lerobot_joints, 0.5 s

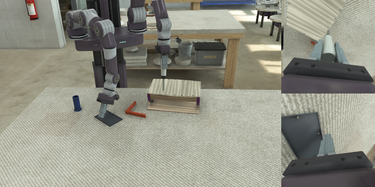R joints -26 80 10 91 79 -30 92, 438 -126 48, 30 -41 -86, 51 -70 50, 0. L joints 10 18 35 95 0 32 -105, 426 251 298, -1 0 -100, 100 -8 -1, 34. Torso joints 855. Base. Camera 1728 -164 841, -87 18 -46, 23 97 -4
{"right_j1.pos": -26.3, "right_j2.pos": 79.8, "right_j3.pos": 10.1, "right_j4.pos": 91.0, "right_j5.pos": 78.6, "right_j6.pos": -30.3, "right_j7.pos": 92.1, "right_grip.pos": 0, "left_j1.pos": 9.7, "left_j2.pos": 18.3, "left_j3.pos": 35.4, "left_j4.pos": 94.8, "left_j5.pos": 0.1, "left_j6.pos": 31.5, "left_j7.pos": -104.6, "left_grip.pos": 36, "t1.pos": 855.2, "forward.pos": 0.0, "left.pos": 0.0, "turn_left.pos": 0.0}

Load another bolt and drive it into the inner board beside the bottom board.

{"right_j1.pos": -26.5, "right_j2.pos": 82.8, "right_j3.pos": 8.3, "right_j4.pos": 87.8, "right_j5.pos": 82.1, "right_j6.pos": -29.9, "right_j7.pos": 88.3, "right_grip.pos": 1, "left_j1.pos": 10.2, "left_j2.pos": 19.4, "left_j3.pos": 35.8, "left_j4.pos": 94.2, "left_j5.pos": 0.1, "left_j6.pos": 30.7, "left_j7.pos": -105.0, "left_grip.pos": 26, "t1.pos": 855.3, "forward.pos": 0.0, "left.pos": 0.0, "turn_left.pos": 0.0}
